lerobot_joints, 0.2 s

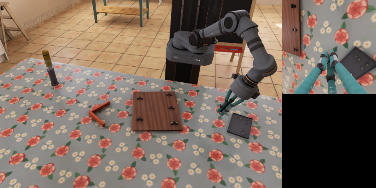R joints -42 3 47 80 -42 80 -40, 521 272 53, 2 -38 -92, -91 37 -17, 9. Torso joints 652. Base. Camera 1396 147 766, -76 -25 -60, -31 95 -1
{"j1.pos": -42.1, "j2.pos": 2.8, "j3.pos": 47.0, "j4.pos": 80.4, "j5.pos": -41.7, "j6.pos": 80.2, "j7.pos": -39.6, "grip.pos": 7, "t1.pos": 652.0, "forward.pos": 0.0, "left.pos": 0.0, "turn_left.pos": 0.0}

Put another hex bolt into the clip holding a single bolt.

{"j1.pos": -40.8, "j2.pos": 0.5, "j3.pos": 48.4, "j4.pos": 82.6, "j5.pos": -48.7, "j6.pos": 84.8, "j7.pos": -53.5, "grip.pos": 6, "t1.pos": 652.0, "forward.pos": 0.0, "left.pos": -0.1, "turn_left.pos": 0.0}
